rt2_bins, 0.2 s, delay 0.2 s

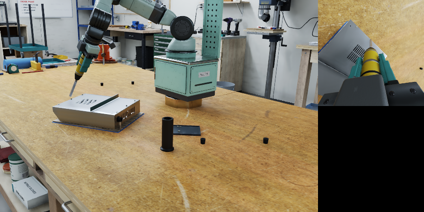R 509 -97 991, 17 -47 -86, -11 -88 46, 36. Camera 1094 1133 1217, -61 -74 -29, -77 63 1

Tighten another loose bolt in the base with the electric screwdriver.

0 135 129 122 126 137 125 185
